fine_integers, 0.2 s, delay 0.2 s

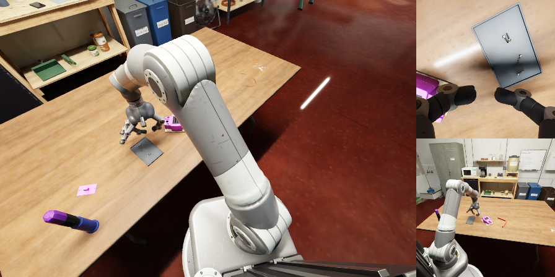R 549 324 80, -6 -2 -100, -16 99 -1, 24, tips 0 -25 158, 30 125 157, 0 23 160, -30 122 159. Base. Camera 10 143 734, 56 -11 -82, -19 -98 0
54870,32368,7965,2419,-30704,219,2429,0,-2504,15776,3034,12471,15664,0,2255,15994,-3034,12237,15912,0,0,0

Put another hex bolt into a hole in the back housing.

52298,35313,8156,-5138,-30701,16,2410,0,-2491,15781,3034,12478,15657,0,2266,15986,-3034,12515,15646,0,2,0
